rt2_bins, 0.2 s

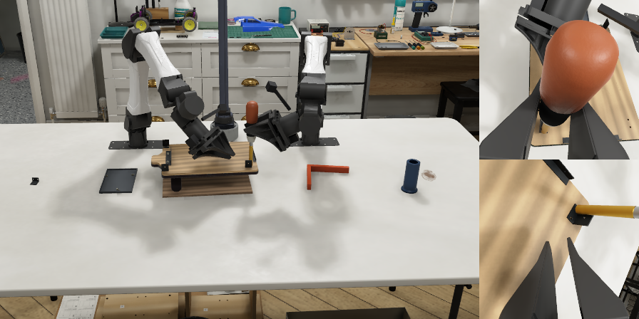R 386 7 116, 29 64 -71, 44 57 69, 17. L 410 58 210, -12 -88 -46, -99 12 3, 29. Camera 1876 -40 835, -90 5 -44, 5 100 0

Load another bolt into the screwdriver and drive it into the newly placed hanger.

0 128 128 128 128 128 128 198 128 128 128 128 128 128 190
